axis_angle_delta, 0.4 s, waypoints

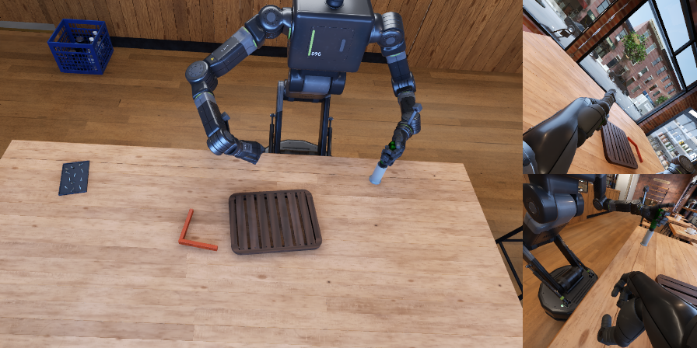R 382 -277 825, -38 -5 -92, -12 99 0, 21, tips 17 22 107, 17 72 108, 6 43 74, -10 40 66, -21 39 59. L 421 176 947, 25 -97 0, -97 -25 0, 0, tips 64 -95 79, 23 -58 88, 4 -59 92, -12 -56 88, -32 -67 90. Base. Camera 1283 -264 1881, -61 3 -79, -3 100 6

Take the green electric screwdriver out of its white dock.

right position: 0.1 0.0 0.0; gripper: 2.1; thumb: 0.0 0.0 0.0; index: 0.0 0.1 0.0; middle: 0.0 0.0 0.0; ring: 0.0 0.0 -0.1; little: 0.0 0.0 0.0
left position: 0.1 0.0 0.0; rotation: -0.03 0.99 0.13 0.1; thumb: 0.0 0.0 0.0; index: 0.0 0.3 -0.6; middle: 0.1 0.4 -0.8; ring: 0.0 0.2 -0.4; little: 0.1 0.4 -0.3
base: 0.0 0.0 0.0
